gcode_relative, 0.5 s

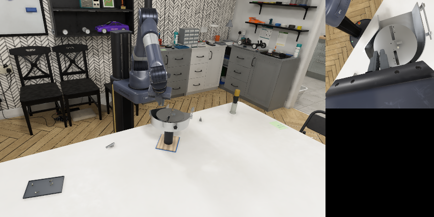R 435 -139 266, -30 40 -86, 80 61 0, 6. Base. Camera 1195 -842 776, -64 61 -46, 67 75 5

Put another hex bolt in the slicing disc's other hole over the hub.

G91 G1 X-0.1 Y0.3 Z0.1 A0.0 B0.0 C0.0 S0.0
M100 (base) 9.4 49.6 0.1
